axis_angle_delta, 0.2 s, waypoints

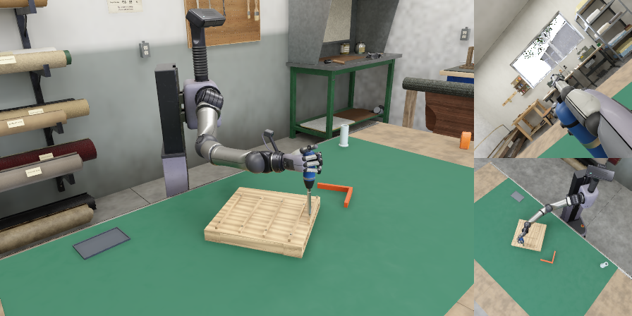R 349 -759 260, 99 9 14, 9 -100 4, 0, tips 55 80 67, 19 48 78, 4 45 77, -11 44 75. Base. Camera -26 -1727 654, 12 92 -37, 99 -14 -4

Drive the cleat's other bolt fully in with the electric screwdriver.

position: 0.0 -0.1 0.0; rotation: -0.33 0.94 -0.02 0.2; thumb: -0.1 0.1 0.1; index: -0.1 -0.1 -0.1; middle: 0.0 -0.1 -0.3; ring: 0.0 -0.1 -0.2
base: 0.0 0.0 0.0
